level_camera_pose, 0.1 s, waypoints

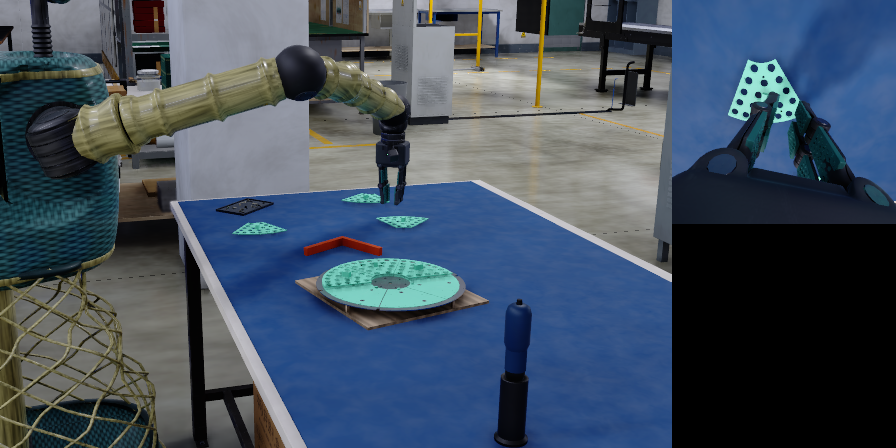R 150 573 2280, 0 100 1, -94 0 34, 24. Base. Camera 646, 0 27 96, 100 0 0
R538643820500600501406500534024 B500500500

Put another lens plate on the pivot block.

R539645820 B500500499
